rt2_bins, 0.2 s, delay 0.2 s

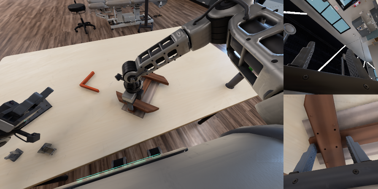R 378 -51 39, 0 0 -100, 77 -64 0, 64. L 383 249 220, 40 -85 34, 80 14 -58, 67. Base. Head -15 55. Camera 110 -19 494, 55 -15 -82, -26 -97 0

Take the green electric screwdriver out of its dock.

0 128 126 144 128 128 127 107 126 126 125 142 100 125 245 128 128 128 128 128
